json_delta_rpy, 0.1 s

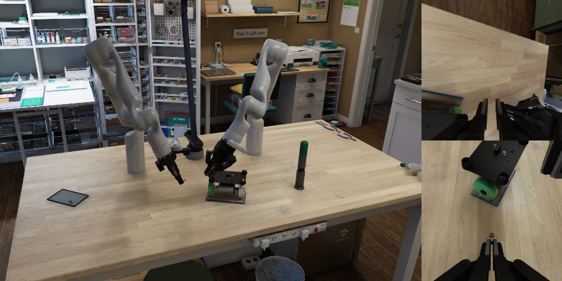R 421 -206 118, 2 42 -91, 100 -4 0, 3. L 502 -96 176, 1 -57 -82, 0 -82 57, 13. Camera 1773 -578 891, -86 33 -39, 35 94 1

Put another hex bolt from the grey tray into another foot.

{"right": {"position": {"x": 13.8, "y": 10.4, "z": 3.4}, "rotation": {"roll": 3.1, "pitch": -0.5, "yaw": 0.3}, "grip": 0.03}}
